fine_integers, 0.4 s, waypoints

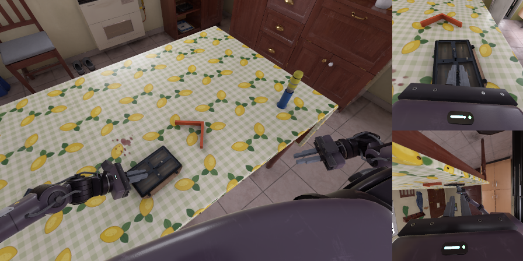R 278 -471 93, 25 91 -34, -96 26 0, 13. L 437 67 36, 18 -82 -55, -98 -21 0, 6. Base. Head -20 55. Camera 120 -26 699, 54 -20 -82, -34 -94 0
27751,-47142,9350,-12264,16088,8560,1301,43661,6718,3551,18180,-14670,9834,617,0,0,0,-3505,9599

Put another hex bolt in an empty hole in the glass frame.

27798,-47157,9322,-12259,16080,8574,1301,43532,6610,3286,18194,-14665,9856,527,5,12,-1,-3495,9600
